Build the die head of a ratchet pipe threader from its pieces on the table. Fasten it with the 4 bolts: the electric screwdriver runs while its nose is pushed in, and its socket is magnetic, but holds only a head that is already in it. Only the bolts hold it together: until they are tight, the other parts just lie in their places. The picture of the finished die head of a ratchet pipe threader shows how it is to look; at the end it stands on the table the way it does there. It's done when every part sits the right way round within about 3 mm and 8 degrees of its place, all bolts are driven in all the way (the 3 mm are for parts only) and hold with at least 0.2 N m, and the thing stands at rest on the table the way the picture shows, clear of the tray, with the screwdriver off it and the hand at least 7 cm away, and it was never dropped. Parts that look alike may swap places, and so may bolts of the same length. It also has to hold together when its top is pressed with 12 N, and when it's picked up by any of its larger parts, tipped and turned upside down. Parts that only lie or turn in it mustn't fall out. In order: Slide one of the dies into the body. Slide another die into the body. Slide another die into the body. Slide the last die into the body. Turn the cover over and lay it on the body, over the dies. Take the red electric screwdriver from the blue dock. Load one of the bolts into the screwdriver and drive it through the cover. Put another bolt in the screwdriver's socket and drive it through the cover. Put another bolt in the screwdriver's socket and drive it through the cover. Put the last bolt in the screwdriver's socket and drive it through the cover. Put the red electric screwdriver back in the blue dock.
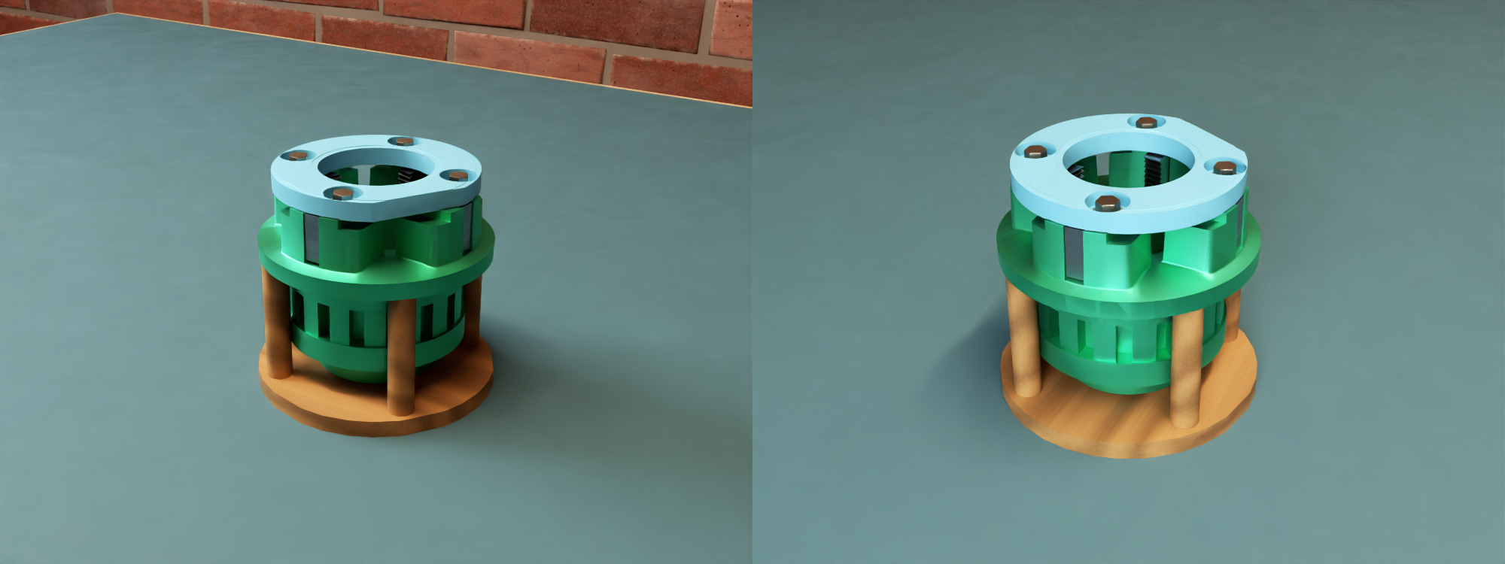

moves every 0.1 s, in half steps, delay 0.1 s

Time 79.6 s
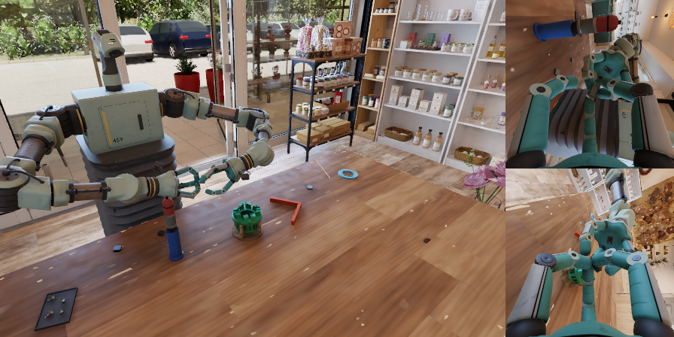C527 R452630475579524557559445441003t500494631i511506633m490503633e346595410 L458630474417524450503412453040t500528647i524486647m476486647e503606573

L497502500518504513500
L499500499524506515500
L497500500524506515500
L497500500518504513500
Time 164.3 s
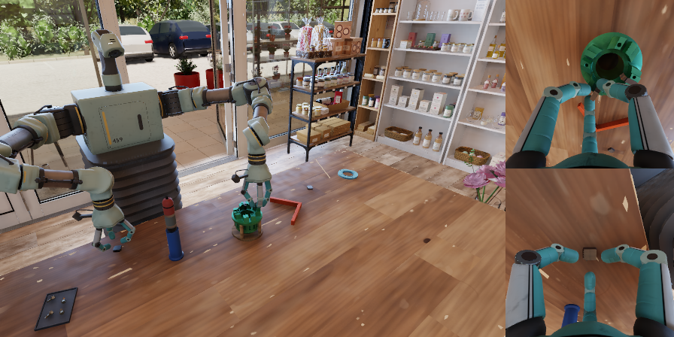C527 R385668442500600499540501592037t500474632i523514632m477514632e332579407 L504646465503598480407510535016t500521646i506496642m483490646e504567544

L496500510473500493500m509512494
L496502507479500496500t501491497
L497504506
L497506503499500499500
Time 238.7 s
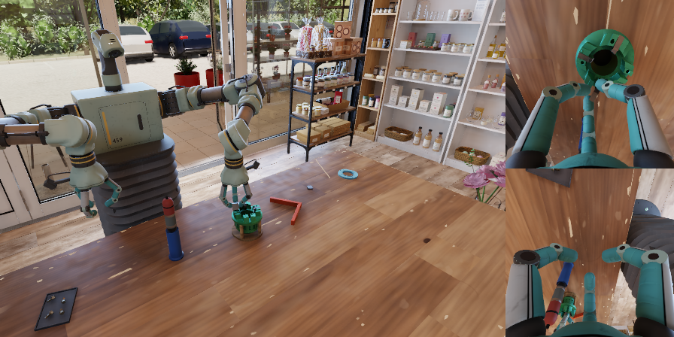C527 R387626430500600500491500600040t500472632i524514632m476514632e319560410 L484644466500600508592503462015t500519647i506496641m483488646e497561527

L500508506487494499500
L499506507493496499500
L499504507503498500500
L499500504511500503500
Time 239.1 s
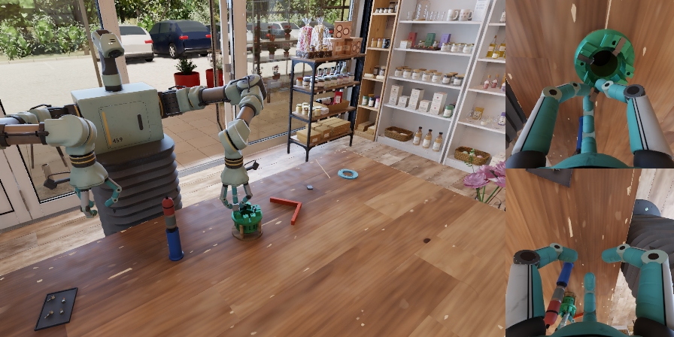C527 R387626430500600500491500600040t500472632i524514632m476514632e319560410 L484645466500600502593500464015t500519647i506496641m484488646e498562530

L499500501518500504500
L499498499524500507500
L500496497527500507500
L500496494528500508500
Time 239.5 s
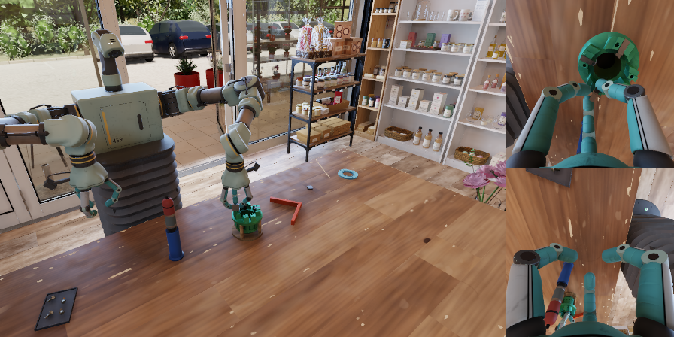C527 R387626430500600500491500600040t500472632i524514632m476514632e319560410 L484646466497599515593508465015t500519647i506496641m484488646e496562525

L500498494530500507500m508512495
L500502494528500505500
L499504496521500504500
L499498501500500500500
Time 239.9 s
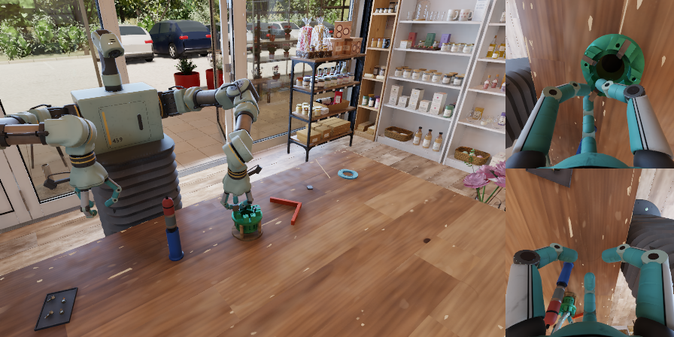C527 R387626430500600500491500600040t500472632i524514632m476514632e319560410 L484646466493594532593518467015t500519646i506496641m484488646e490563514

hold
hold
hold
L500498503
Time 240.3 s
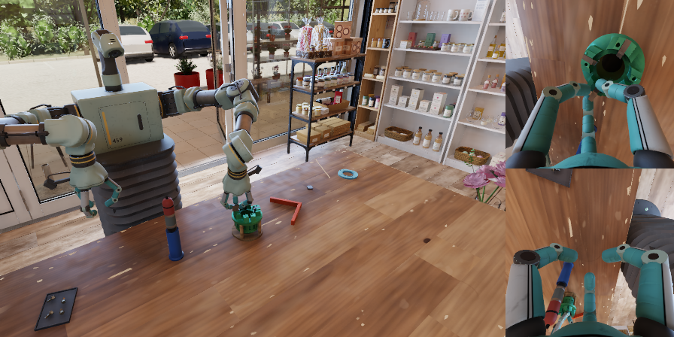C527 R387626430500600500491500600040t500472632i524514632m476514632e319560410 L484646466493595531593517467015t500519647i506496641m485488646e490563514

hold
hold
hold
hold
L500496503
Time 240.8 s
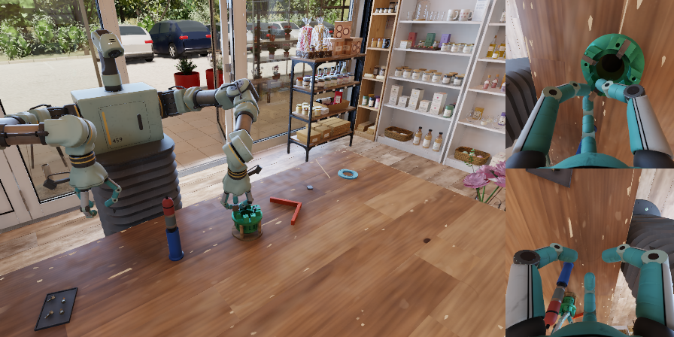C527 R387626430500600500491500600040t500472632i524514632m476514632e319560410 L484646466493595530593517467015t500519647i506496641m485488646e490563514

L500494503499500499500
L500490503493500499500
L499488504489500497500
L499488504479500496500
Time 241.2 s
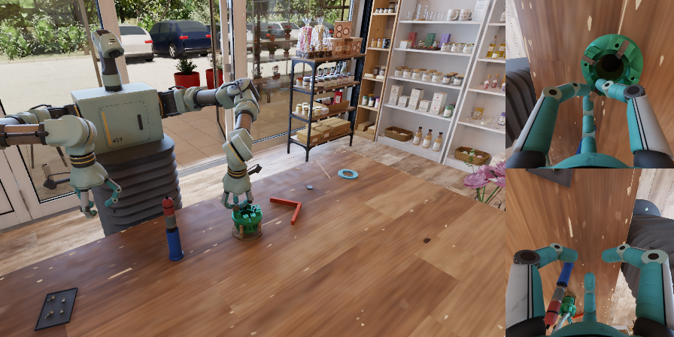C527 R387626429500600500491500600040t500472632i524514632m476514632e319560410 L485645466494596528593516467015t500519647i506496641m484488646e491563515

L499490504473500493500
L499492504469500492500
L497494503470500493500
L497496503476500496500
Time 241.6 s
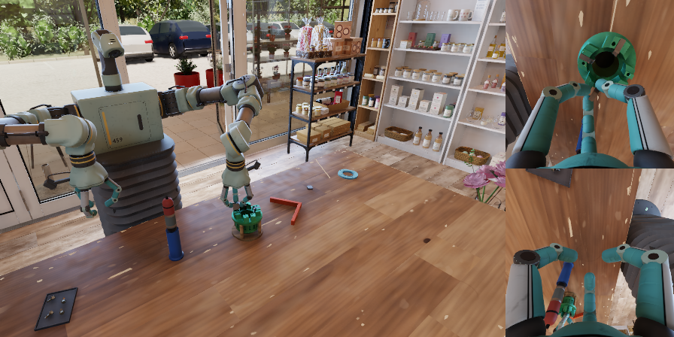C527 R387626430500600500491500600040t500472632i524514632m476514632e319560410 L485644466498599512593506465015t500519647i506496641m484488646e495561523

L497496503483500497500
hold
hold
hold
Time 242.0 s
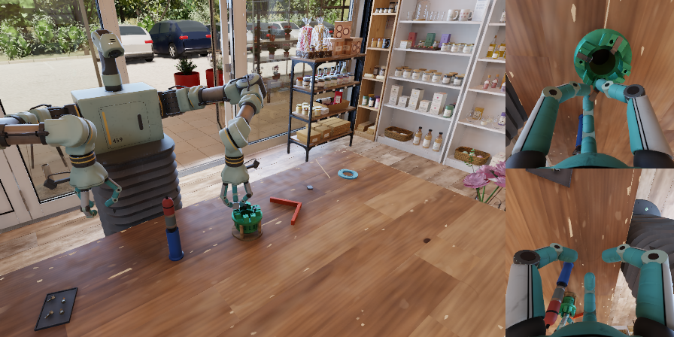C527 R387626430500600500491500600040t500472632i524514632m476514632e319560410 L484643465500600502593501464015t500519647i506496641m484488646e498561530

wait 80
Lm507512495
hold
hold
hold
hold
hold
L499500501501498499500
L497502503
L497504503503498497500
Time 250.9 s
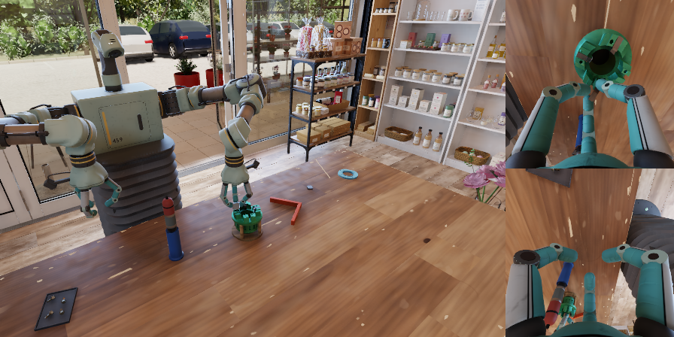C527 R387626430500600500491500600040t500472632i524514632m476514632e319560410 L484644465500600503594501465015t500519647i506496641m484488646e498561530

L497506503503498497500
L496506504503498497500
L497506506504498499500
L499502507507498501500
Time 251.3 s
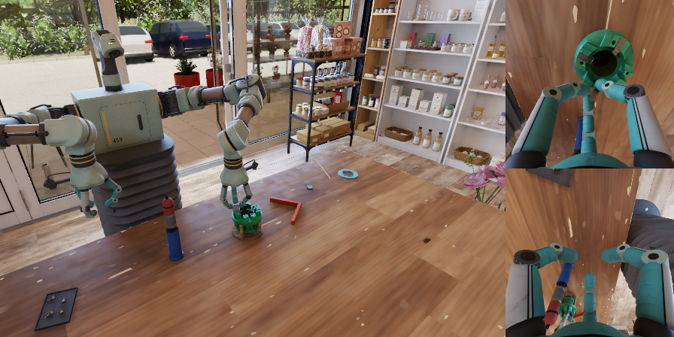C527 R387626430500600500491500600040t500472632i524514632m476514632e319560410 L484645466502600505594500466015t500519647i506496641m484488646e497562528

L499500504513500504500
L499498501520500505500
L500498500526500505500
L500498497527500507500
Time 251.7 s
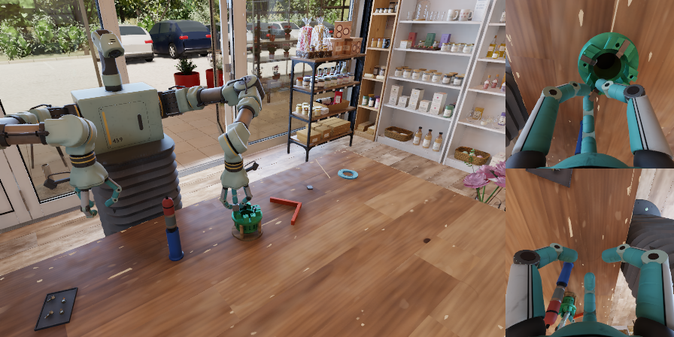C527 R387626430500600500491500600040t500472632i524514632m476514632e319560410 L484646466499599514594506467015t500519647i506496641m484488646e496562525

L500498497530500507500
L500498494527500507500
L500500494528500505500
L500504494520500505500
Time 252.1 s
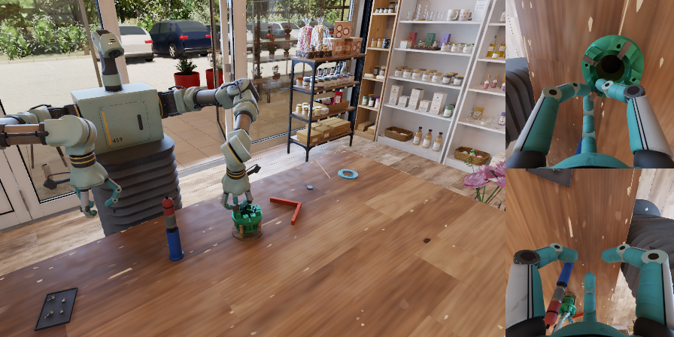C527 R387626429500600500491500600040t500472632i524514632m476514632e319560410 L484646466495595532594516469015t500519647i506496641m484488646e490563514

L500506497
L499506501500500500500
L499506504496500499500
L499508504
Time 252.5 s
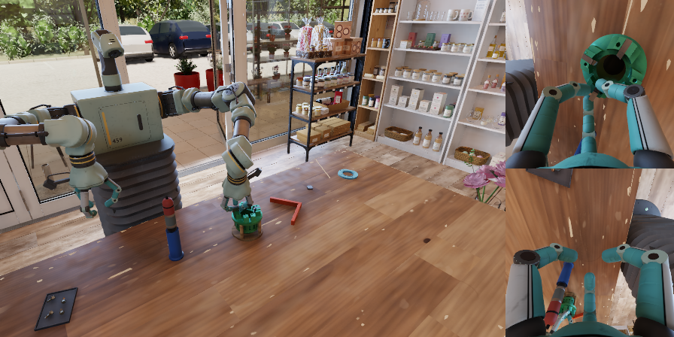C527 R387626429500600500491500600040t500472632i524514632m476514632e319560410 L484647465493592538593519470015t500519647i506496641m484488646e487565509

L499510504
L497510503499500499500
L499510501
L499508501
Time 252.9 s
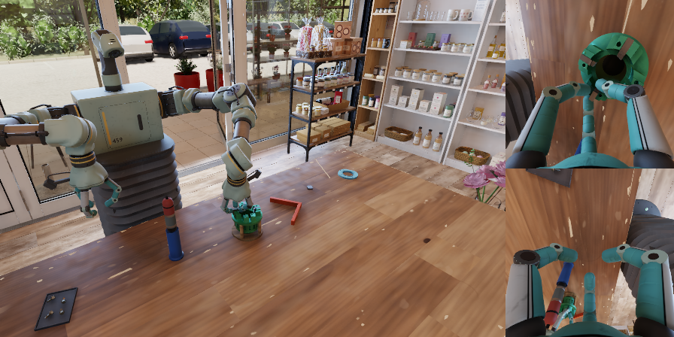C527 R387626430500600500491500600040t500472632i524514632m476514632e319560410 L484649465494593536593518470015t500519647i506496641m484488646e488566509

L500506503
L500498503t499490495i502498502m507513495
Lt499490495
hold
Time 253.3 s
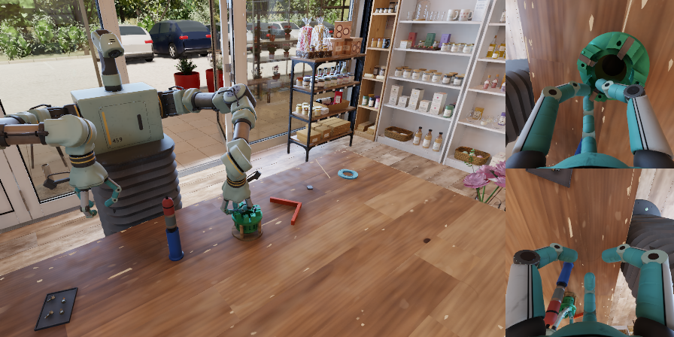C527 R387626430500600500491500600040t500472632i524514632m476514632e319560410 L484650465494593536594518470015t500519646i507496641m484488646e488567509

Li499501500m508512495
Li501500500m507513495
Lt499491496
Lt499491496
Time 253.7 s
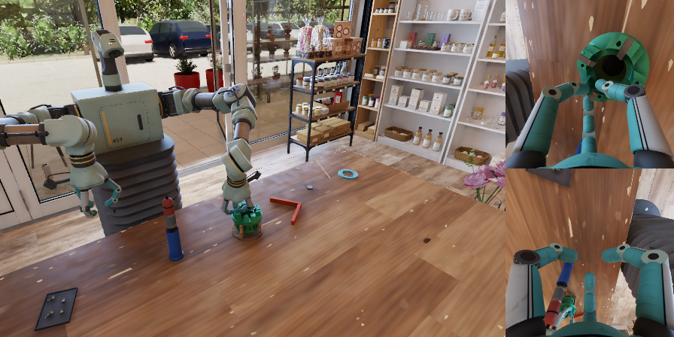C527 R387626430500600500491500600040t500472632i524514632m476514632e319560410 L484650465494593536594518470017t500519646i508495642m483488647e488567509

Lt499492496i499501499m507510495
Lt500493497i501500500m506509496
Lt500495498i502499501m505508497
L499498501i503498502m504507497
L499500501t500496499i503498502m503506498
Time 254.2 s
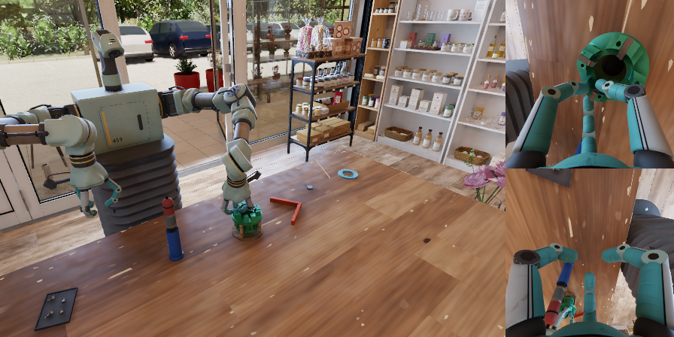C527 R387626430500600500491500600040t500472632i524514632m476514632e319560410 L484650465494593536594518470017t500519646i509495642m483488647e488567509

hold
Lt500497499m502505499
Lt500499499m501502499
Lt500500499i500500499m499500500
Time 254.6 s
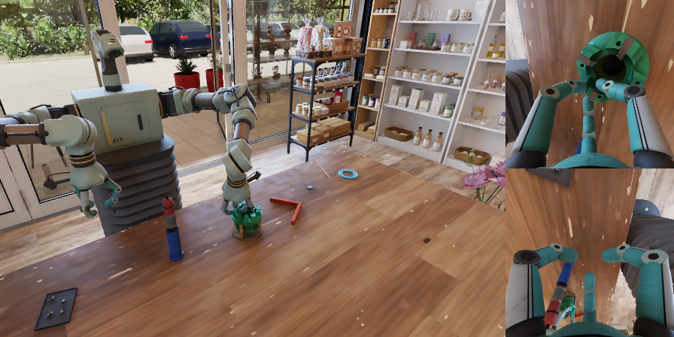C527 R387626430500600500491500600040t500472632i524514632m476514632e319560410 L484650465494593536594518470020t500520647i512493644m483488647e488567509

Lt500502500i501499500m498499500
hold
hold
hold
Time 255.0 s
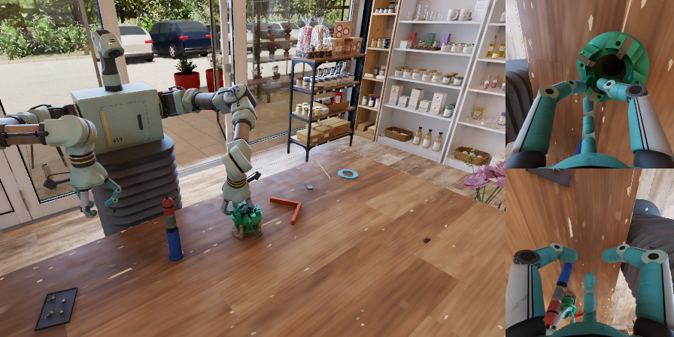C527 R387626430500600500491500600040t500472632i524514632m476514632e319560410 L484651465494593536594518470023t500522647i512493644m482486647e488567509

Li503499501m500501500
Li504498501
Lm500501500
Lm500501500
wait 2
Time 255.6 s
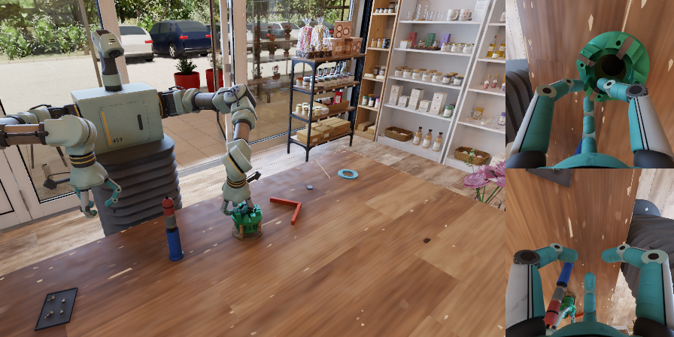C527 R387626430500600500491500600040t500472632i524514632m476514632e319560410 L484650465494593536594518470026t500522647i516491645m481487647e488567509

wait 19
L499498501500498497500
L496496499499492490500
L494492497497486480500
L493490496496480476500
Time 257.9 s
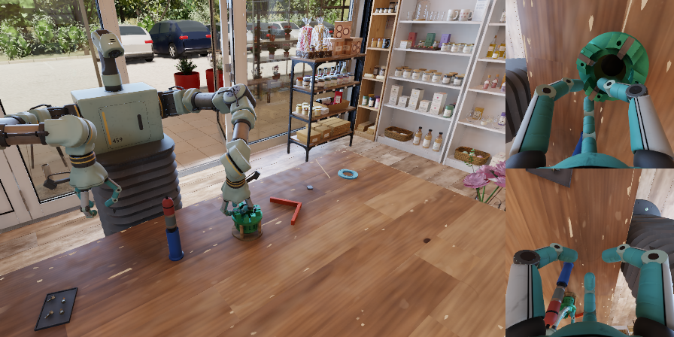C527 R387626430500600500491500600040t500472632i524514632m476514632e319560410 L484650465496593536595515472026t500522647i516490645m481488647e487567509

L493488496497482477500t500503500i503499500m498499500
L497492500498488484500
L501494504m498499500
L504496507i502498501
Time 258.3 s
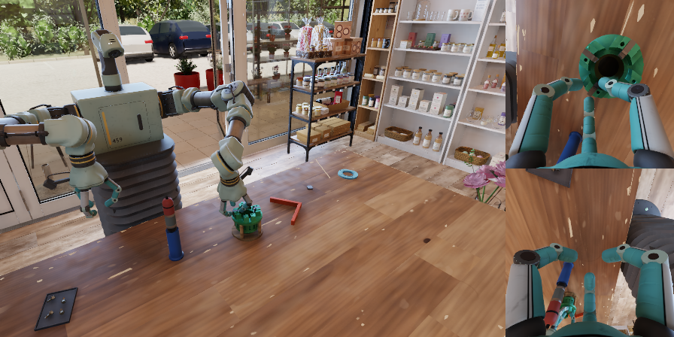C527 R387626430500600500491500600040t500472632i524514632m476514632e319560410 L483649464505594534598502482031t500525647i518490645m480487647e486564508

L506496506i502498501m499500500
L506498506m499501500
Li502499501
L506498506
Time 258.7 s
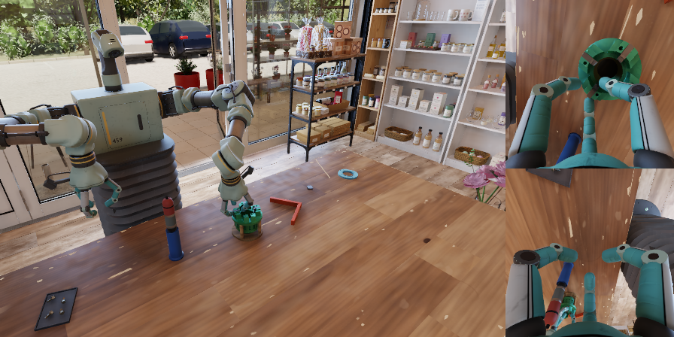C527 R387626430500600500491500600040t500472632i524514632m476514632e319560410 L484649464505594534598502482033t500525647i520488646m479487647e487564509

hold
L504498504
L500498503
L496498501
L493496501
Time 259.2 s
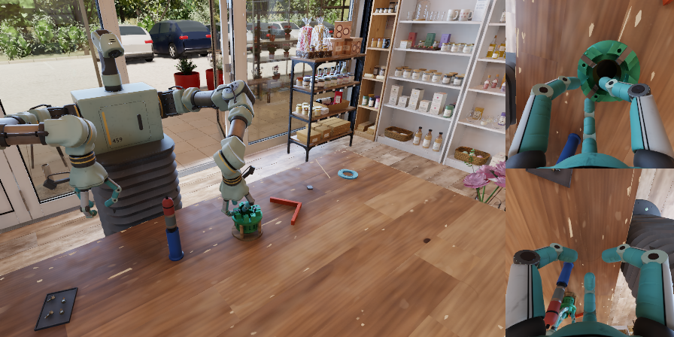C527 R387626430500600500491500600040t500472632i524514632m476514632e319560410 L485649465505594534598502482034t500525647i521487647m478487647e487564509

L492488500
L497478500
L503468500
L510462499
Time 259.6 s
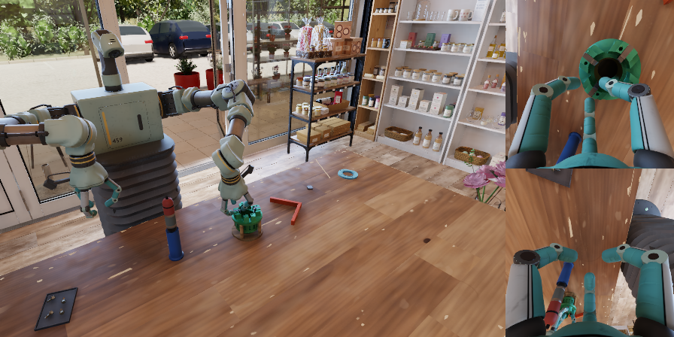C527 R387626430500600500491500600040t500472632i524514632m476514632e319560410 L484648464505594534598502482034t500525647i521487647m478487647e486563509

L518464496
L521468493
L516480496
hold
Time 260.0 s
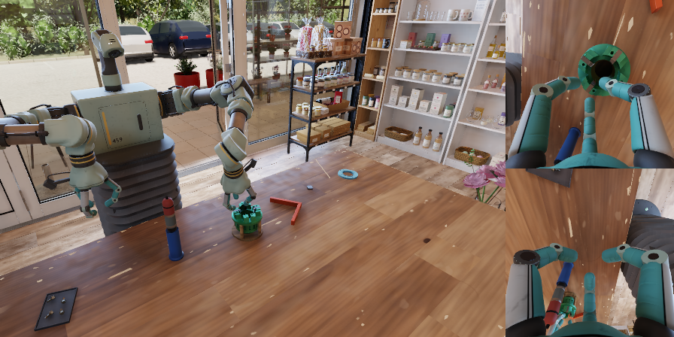C527 R387626430500600500491500600040t500472632i524514632m476514632e319560410 L487641463505594534598502482034t500525647i521487647m478487647e486559509

hold
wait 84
L494494509497500500500
L487490516496500501500
L472482529490500501500
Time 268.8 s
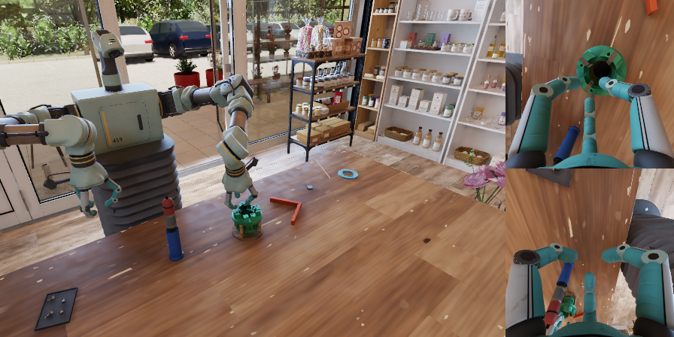C527 R387626429500600500491500600040t500472632i524514632m476514632e319560410 L488641463505594534598502482034t500525647i521487647m478487647e486559509

L459474541484500502500
L447464554477500503500
L441460563475500503500
L434456567473500504500
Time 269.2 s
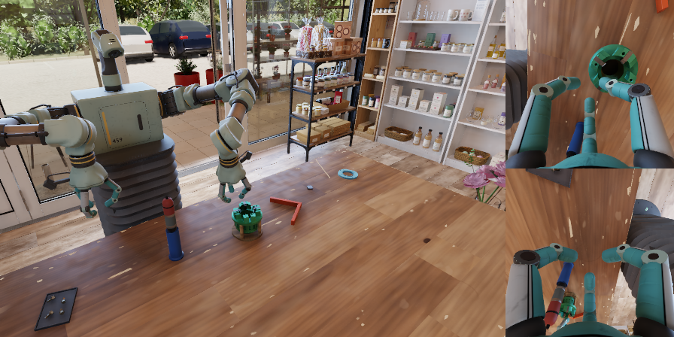C527 R387626429500600500491500600040t500472632i524514632m476514632e319560410 L481637469504597526598501481034t500525647i521488647m478487647e491554520

L431456567473500504500
L434458561476500504500
L442464556479500504500
L456472541484500504500
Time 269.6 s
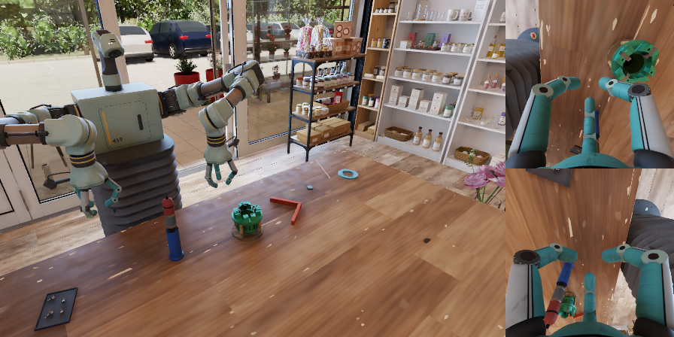C527 R387626430500600500491500600040t500472632i524514632m476514632e319560410 L469629480502600508598499481034t500525647i521488647m478487647e497550537

L472480529489500503500
L485488516
hold
hold
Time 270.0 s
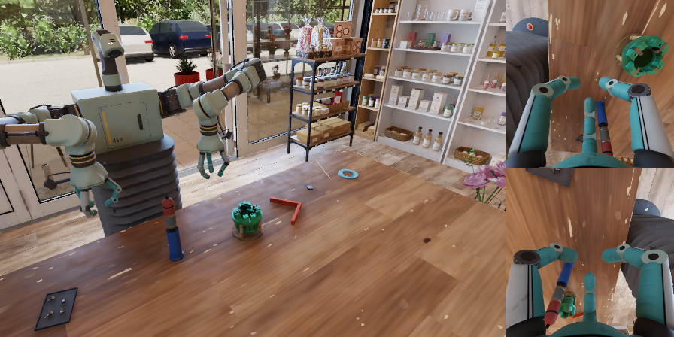C527 R387626430500600500491500600040t500472632i524514632m476514632e319560410 L463625486501600500598499481034t500525647i521488647m478487647e499549544

hold
hold
hold
B500503500
B500510500
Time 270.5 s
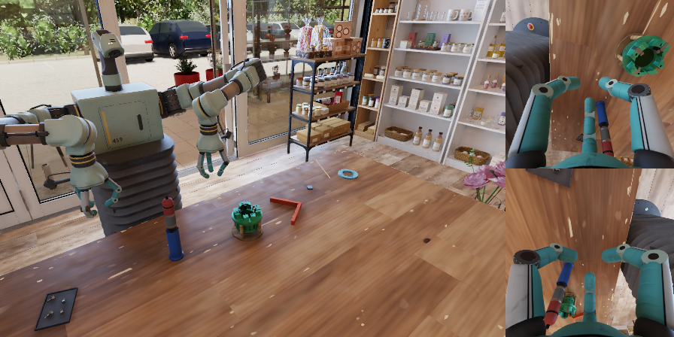C527 R387626430500600500491500600040t500472632i524514632m476514632e319560410 L463625486500600500598500481034t500525647i521488647m478487647e499549544

B500521500
B500532500
B500542500
B500551500
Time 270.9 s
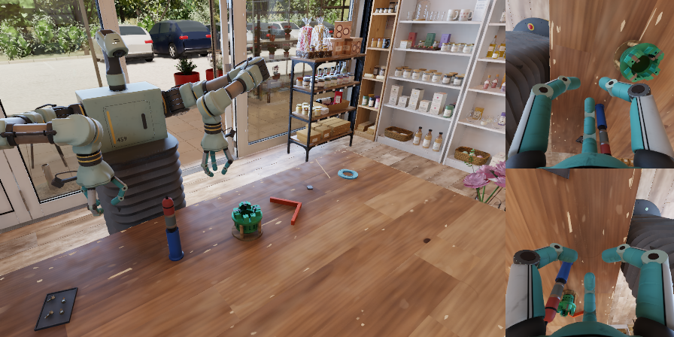C527 R392626433501600500491500600040t500472632i524514632m476514632e326560415 L468625490501600501598499481034t500525647i521488647m478487647e505550549

B500558499
B500564499
B500568500
B500570500
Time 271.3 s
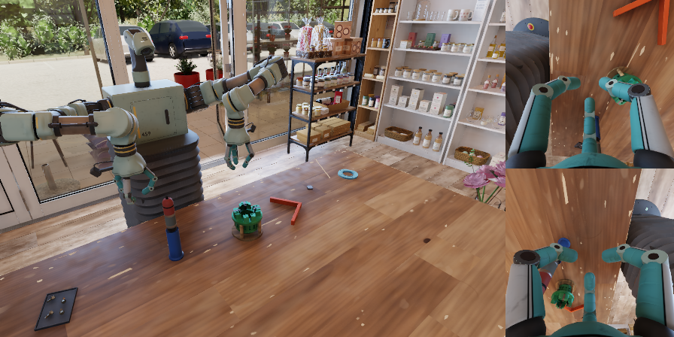C527 R411626448500600500491500600040t500472632i524514632m476514632e344560429 L488625504500600500598500481034t500525647i521488647m478487647e523549562

B500569500
B501568499
B501565500
B500560500
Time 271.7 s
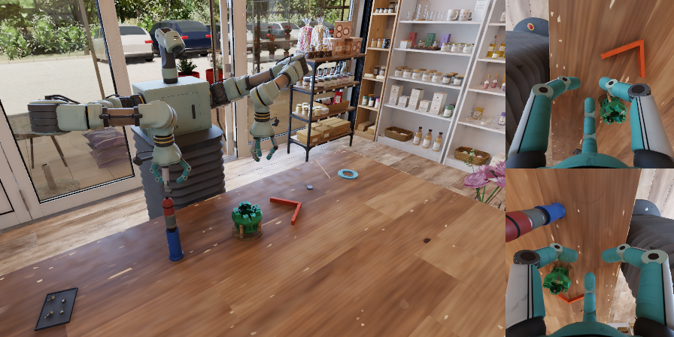C527 R435626465500600500491500600040t500472632i524514632m476514632e367560446 L511625521500600500598500481034t500525647i521488647m478487647e546549579

B500553500
B500545499
B500536500
B500525500
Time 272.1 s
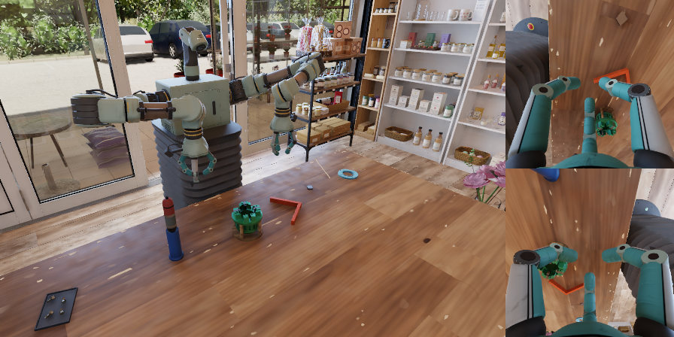C527 R453625478500600499491501600040t500472632i524514632m476514632e385560459 L530625534500600500598500481034t500525647i521488647m478487647e565549592

B500514500
hold
hold
hold
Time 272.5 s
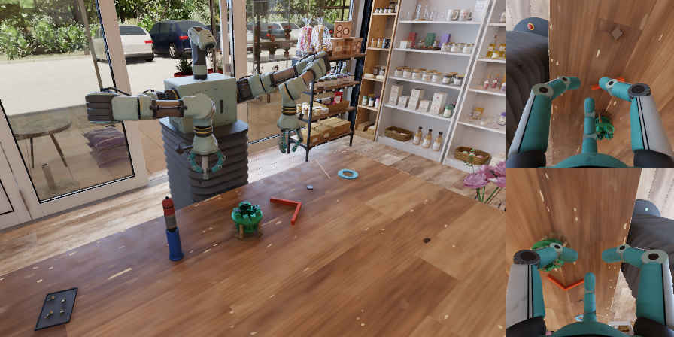C527 R459626482500600499491501600040t500472632i524514632m476514632e390560463 L535625538500600500598500481034t500525647i521488647m478487647e570549596

hold
hold
hold
hold
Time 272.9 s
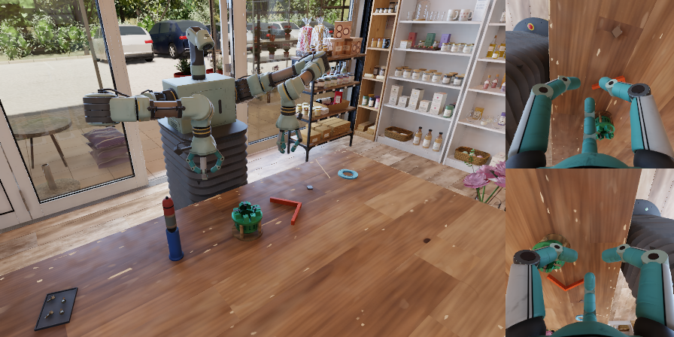C527 R458626482500600500491500600040t500472632i524514632m476514632e391560463 L535625538500600500598500481034t500525647i521488647m478487647e570549596

hold
hold
hold
hold
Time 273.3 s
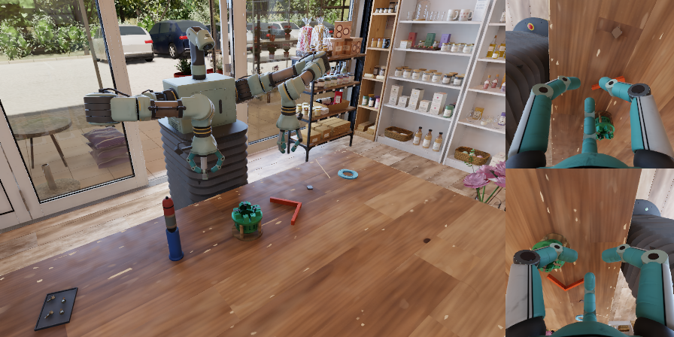C527 R458626482500600500491500600040t500472632i524514632m476514632e391560463 L535625538500600500598500481034t500525647i521488647m478487647e570549596

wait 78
Lt500506502i505497502m495497502
Lt500522505i520489505m481489505
Lt500541503i536480503m464479503
Lt500547498i541476498m460477498
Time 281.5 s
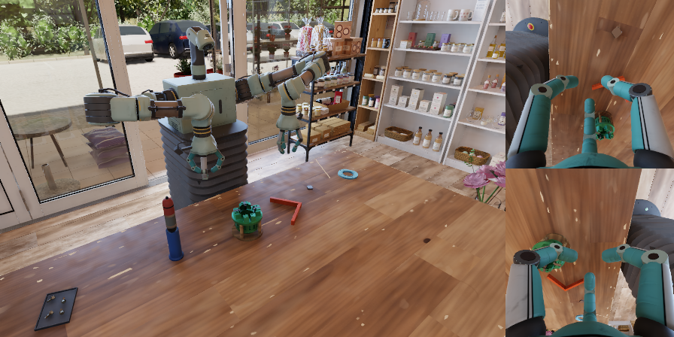C527 R458626482500600500491500600040t500472632i524514632m476514632e391560463 L535625538500600500598500481050t500533650i528484649m472484650e570549596

Lt500534495i531482495m469482495
Lt500516496
Lt500506498
hold
